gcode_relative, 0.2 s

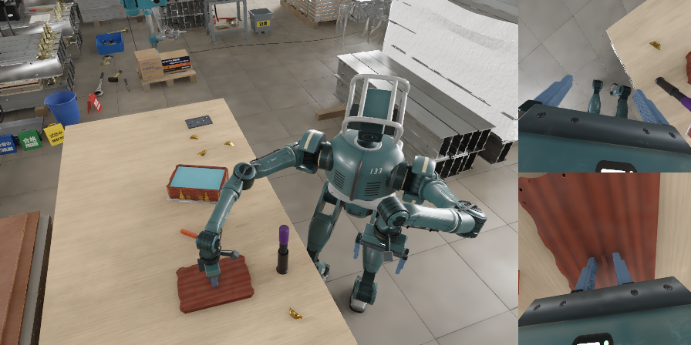R 618 -357 38, 0 0 -100, 76 66 0, 30. L 501 152 295, 0 0 -100, 0 -100 0, 110. Base. Camera 1222 144 1185, -68 -35 -65, -44 90 -2

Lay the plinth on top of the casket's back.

T1 G91 G1 X0.4 Y0.7 Z-4.7
